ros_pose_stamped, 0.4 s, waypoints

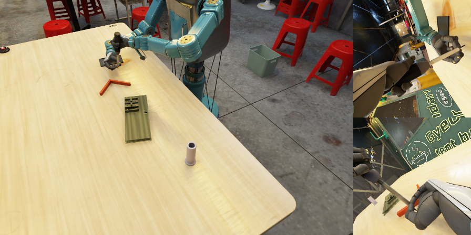R 544 -20 62, -34 92 -19, 94 33 -4, 0, tips 18 38 106, 19 51 107, 6 45 62. L 584 14 218, 94 -18 -30, 11 97 -22, 0, tips 67 -96 78, 21 -31 71, 5 -29 60. Base. Camera 839 1181 833, -36 -61 -71, -87 50 1
right_pose: {position: {x: 0.5442, y: -0.0198, z: 0.0616}, orientation: {x: -0.456, y: -0.624, z: -0.354, w: 0.527}}
right_gripper: {position: 0.0000}
right_thumb: {thumb_x: 0.0176, thumb_y: 0.0383, thumb_z: 0.1062}
right_index: {index_x: 0.0192, index_y: 0.0513, index_z: 0.1075}
right_middle: {middle_x: 0.0061, middle_y: 0.0452, middle_z: 0.0624}
left_pose: {position: {x: 0.5841, y: 0.0135, z: 0.2181}, orientation: {x: -0.018, y: 0.807, z: -0.124, w: 0.578}}
left_gripper: {position: 0.0000}
left_thumb: {thumb_x: 0.0669, thumb_y: -0.0956, thumb_z: 0.0781}
left_index: {index_x: 0.0213, index_y: -0.0314, index_z: 0.0714}
left_middle: {middle_x: 0.0053, middle_y: -0.0294, middle_z: 0.0596}
base: {forward: 0.0000, left: 0.0000, turn_left: 0.000}

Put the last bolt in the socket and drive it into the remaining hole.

right_pose: {position: {x: 0.5440, y: -0.0199, z: 0.0622}, orientation: {x: -0.457, y: -0.625, z: -0.353, w: 0.526}}
right_gripper: {position: 0.0006}
right_thumb: {thumb_x: 0.0186, thumb_y: 0.0415, thumb_z: 0.1040}
right_index: {index_x: 0.0197, index_y: 0.0470, index_z: 0.1045}
right_middle: {middle_x: 0.0061, middle_y: 0.0453, middle_z: 0.0624}
left_pose: {position: {x: 0.5841, y: 0.0133, z: 0.2187}, orientation: {x: -0.020, y: 0.807, z: -0.125, w: 0.577}}
left_thumb: {thumb_x: 0.0647, thumb_y: -0.0956, thumb_z: 0.0799}
left_index: {index_x: 0.0211, index_y: -0.0314, index_z: 0.0648}
left_middle: {middle_x: 0.0053, middle_y: -0.0349, middle_z: 0.0574}
base: {forward: 0.0001, left: 0.0000, turn_left: 0.000}
